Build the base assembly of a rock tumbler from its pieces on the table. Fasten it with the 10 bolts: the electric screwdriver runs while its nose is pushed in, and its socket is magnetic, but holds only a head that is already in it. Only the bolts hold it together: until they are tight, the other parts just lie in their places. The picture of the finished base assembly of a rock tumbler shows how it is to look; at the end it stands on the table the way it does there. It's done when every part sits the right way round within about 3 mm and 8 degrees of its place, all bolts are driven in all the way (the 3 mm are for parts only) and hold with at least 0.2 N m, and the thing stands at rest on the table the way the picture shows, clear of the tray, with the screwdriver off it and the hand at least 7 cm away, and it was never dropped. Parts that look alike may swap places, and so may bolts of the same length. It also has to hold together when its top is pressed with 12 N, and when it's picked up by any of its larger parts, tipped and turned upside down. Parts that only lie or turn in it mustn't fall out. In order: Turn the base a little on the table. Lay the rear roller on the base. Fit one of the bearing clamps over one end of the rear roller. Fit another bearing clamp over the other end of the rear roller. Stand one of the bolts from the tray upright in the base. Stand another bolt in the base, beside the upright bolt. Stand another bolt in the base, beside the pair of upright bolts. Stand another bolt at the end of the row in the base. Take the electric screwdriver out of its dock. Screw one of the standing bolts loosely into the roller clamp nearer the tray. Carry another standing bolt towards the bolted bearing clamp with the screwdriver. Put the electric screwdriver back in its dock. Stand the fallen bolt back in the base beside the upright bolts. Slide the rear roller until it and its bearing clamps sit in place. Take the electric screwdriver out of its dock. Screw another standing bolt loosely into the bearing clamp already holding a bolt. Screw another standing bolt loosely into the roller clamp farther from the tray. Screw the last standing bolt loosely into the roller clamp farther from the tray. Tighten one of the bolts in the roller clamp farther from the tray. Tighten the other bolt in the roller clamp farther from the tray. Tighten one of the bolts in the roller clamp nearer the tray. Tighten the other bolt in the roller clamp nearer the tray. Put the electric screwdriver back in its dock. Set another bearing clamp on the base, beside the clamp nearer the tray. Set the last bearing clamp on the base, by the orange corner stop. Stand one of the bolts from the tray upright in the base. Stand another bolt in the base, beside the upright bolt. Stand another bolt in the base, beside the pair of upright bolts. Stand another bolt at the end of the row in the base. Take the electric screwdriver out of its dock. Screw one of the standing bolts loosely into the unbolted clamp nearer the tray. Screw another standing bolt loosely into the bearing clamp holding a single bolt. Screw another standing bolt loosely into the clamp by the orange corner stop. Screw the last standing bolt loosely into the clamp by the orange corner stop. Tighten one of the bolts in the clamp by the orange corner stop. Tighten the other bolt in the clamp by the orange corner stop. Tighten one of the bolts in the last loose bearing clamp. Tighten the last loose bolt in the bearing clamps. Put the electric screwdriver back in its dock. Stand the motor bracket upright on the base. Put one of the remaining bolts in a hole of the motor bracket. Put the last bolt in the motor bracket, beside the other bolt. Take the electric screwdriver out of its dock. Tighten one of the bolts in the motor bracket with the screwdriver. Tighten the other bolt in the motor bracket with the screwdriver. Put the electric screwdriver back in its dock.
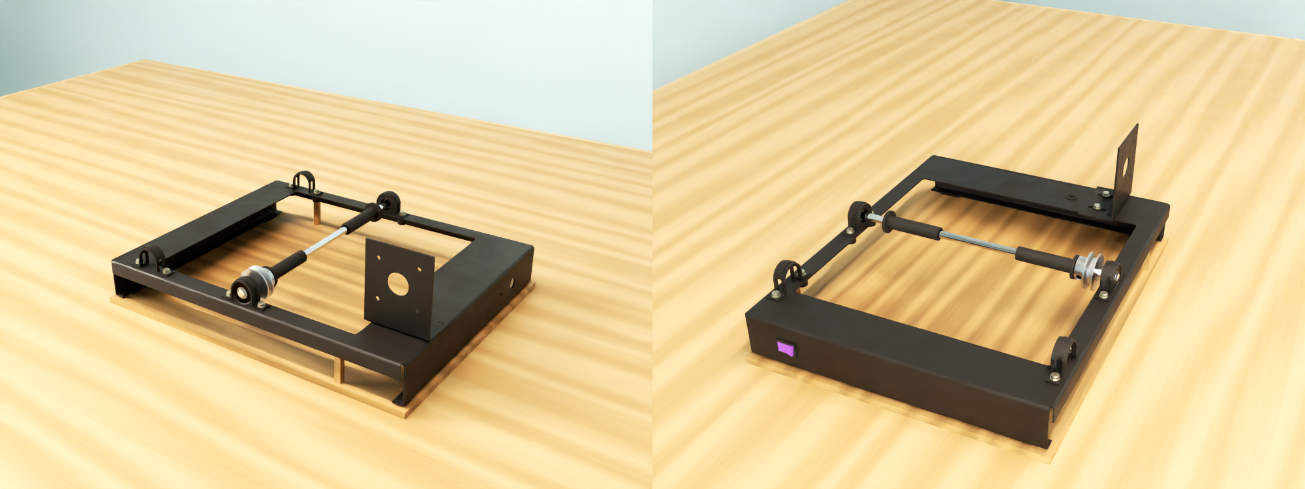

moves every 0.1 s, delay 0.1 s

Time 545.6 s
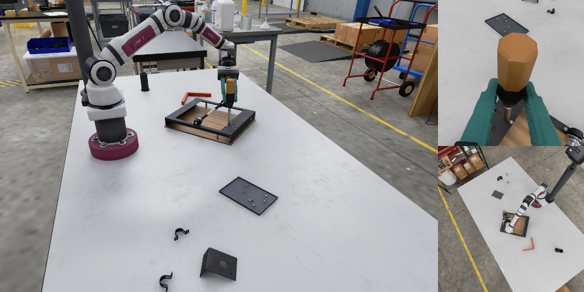C532 R510606501505556417400500494030

R500502500
R500503500
hold
hold
hold
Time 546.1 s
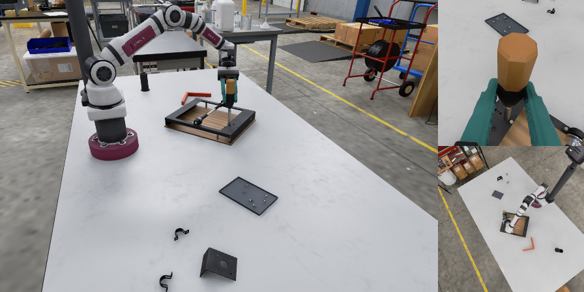C532 R510606501505556417400500494030

hold
R500502500
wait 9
R500501500
R500499500
R500497500
R500495500
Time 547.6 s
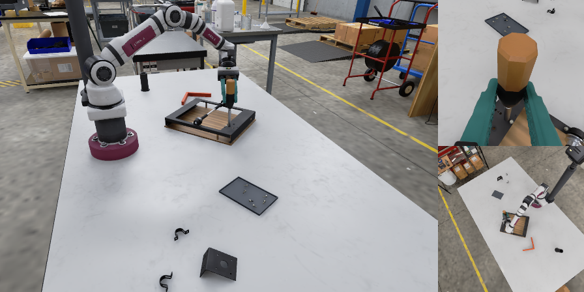C532 R510606501505556417400500494030

R500492500
R500489500
R500484500
R500480501
R500482500
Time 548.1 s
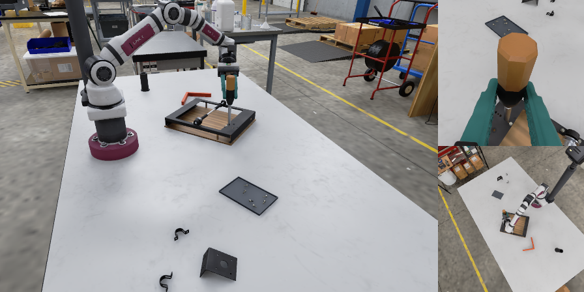C532 R510601501505556418400500494030

hold
R500498500
hold
hold
hold
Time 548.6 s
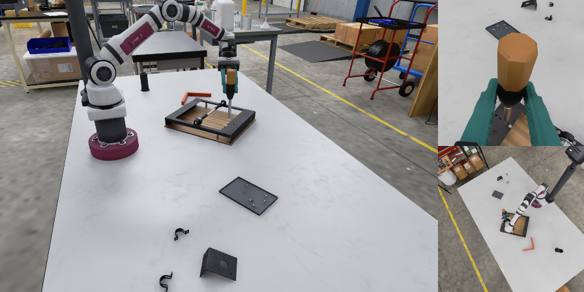C532 R510597501505556417400500494030

hold
hold
hold
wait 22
R500499501
R501497513500496500500
